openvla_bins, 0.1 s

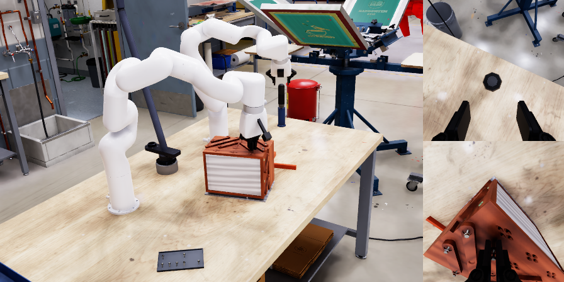R 157 10 1691, 2 83 56, -88 28 -38, 6. L 364 -314 2313, 15 60 79, 98 1 -19, 62. Camera 907, -7 -92 -39

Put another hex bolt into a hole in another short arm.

129 127 127 128 128 128 1 128 128 128 128 128 128 179
